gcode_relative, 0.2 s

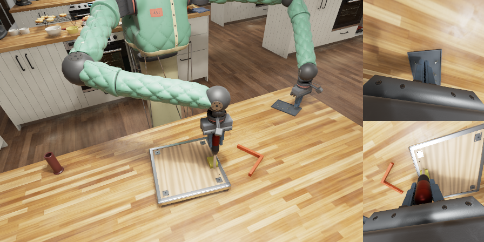R 843 -44 191, 0 0 -100, -17 -98 0, 32. L 641 595 45, 0 0 -100, 10 -100 0, 2. Base. Camera 1390 -357 821, -74 24 -63, 36 93 -7

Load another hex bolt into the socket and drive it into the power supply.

T1 G91 G1 X0.0 Y0.0 Z0.0 A0.0 B0.0 C0.0 S0.3
T2 G91 G1 X0.0 Y0.0 Z0.0 A0.0 B0.0 C0.0 S0.0
